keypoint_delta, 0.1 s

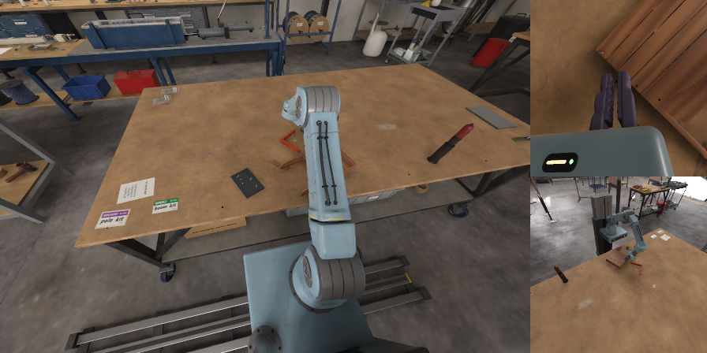R 266 560 679, 76 64 -12, -15 0 -99, 6. Base. Camera 675, 0 79 61, 100 0 0

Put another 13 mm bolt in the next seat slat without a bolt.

R520520530508484462503484475
